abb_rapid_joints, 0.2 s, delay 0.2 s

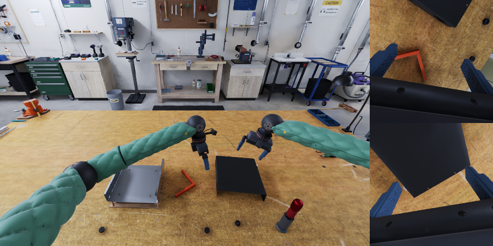R joints 68 60 -77 103 -97 71 -119, 779 -341 978, 12 23 -97, 32 91 26, 110. L joints 59 19 -68 94 -107 93 -11, 741 -96 961, -13 -22 -97, -97 -18 17, 110. Torso joints 789. Camera 155 -4 1569, 84 1 -54, 1 -100 0
T_ROB_R: MoveAbsJ [67.6,60.2,-77.4,103.3,-97.3,71.3,-119.3], vmax, fine, tool0;
T_ROB_R: g_MoveTo 110.0;
T_ROB_L: MoveAbsJ [59.5,19.3,-67.7,93.9,-106.6,92.9,-11.3], vmax, fine, tool0;
T_ROB_L: g_MoveTo 110.0;
Set_torso [789.1];

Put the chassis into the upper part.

T_ROB_R: MoveAbsJ [62.5,62.2,-77.3,97.7,-95.3,63.0,-123.3], vmax, fine, tool0;
T_ROB_L: MoveAbsJ [56.0,11.3,-66.1,84.7,-109.8,89.2,15.8], vmax, fine, tool0;
Set_torso [787.6];
